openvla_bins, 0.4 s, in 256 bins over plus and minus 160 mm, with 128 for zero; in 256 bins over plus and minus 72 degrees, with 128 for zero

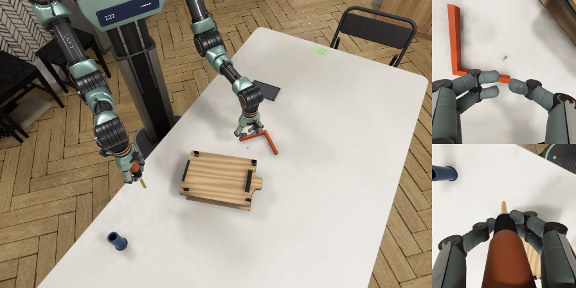R -272 100 973, 6 56 83, 12 -83 55, 18, tips 0 -18 145, 12 16 145, -12 18 146. L 137 -40 1218, 5 55 83, -90 38 -20, 11, tips 0 15 130, 12 -14 131, -12 -14 131. Base. Camera 1088, -5 -56 -83

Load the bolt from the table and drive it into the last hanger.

129 146 154 128 128 128 6 128 128 128 128 128 128 128 128 128 130 146 154 128 128 128 22 128 128 128 128 128 128 128 128 128 128 128 128
